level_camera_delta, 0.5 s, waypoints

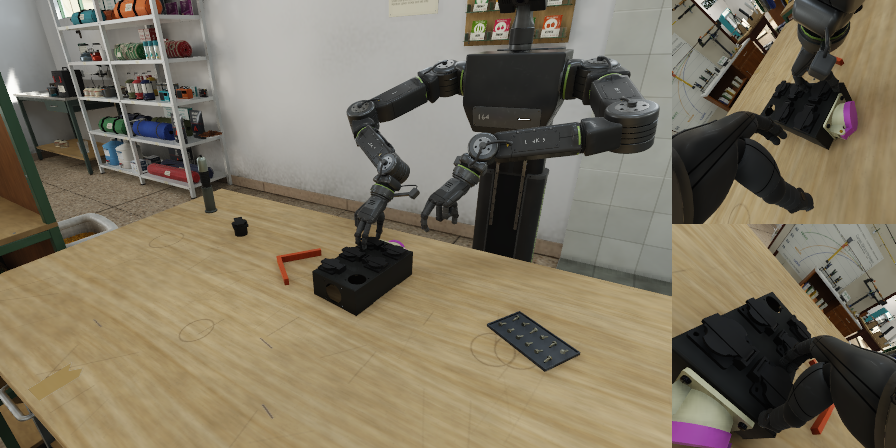R 70 493 955, -9 100 1, -66 -5 -75, 58, tips 12 4 105, 20 74 106, 6 74 105, -8 34 52, -18 33 47. L 240 424 897, 0 100 0, 94 0 34, 71, tips 13 2 104, 20 -81 105, 6 -81 106, -8 -34 55, -18 -33 50. Base. Camera 577, -2 42 91, 100 5 0

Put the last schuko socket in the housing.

R501470501500498498501t500499500i500501500m500500500r500500502l500499502 L500500500500500500501t500500500i500500500m500500500r500500499l500500500 B500500500
